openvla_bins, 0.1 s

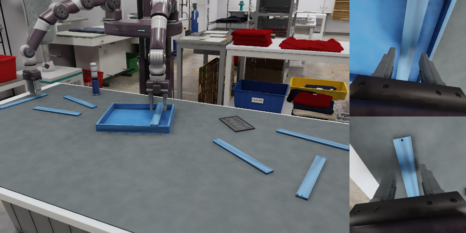R -775 -137 1641, 0 93 38, 84 20 -50, 50. L -74 -42 1328, 0 92 39, 100 3 -7, 50. Base. Camera 532, 0 -92 -38

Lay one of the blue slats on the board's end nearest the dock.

128 128 128 128 128 128 136 128 132 130 127 128 128 136 128 128 128
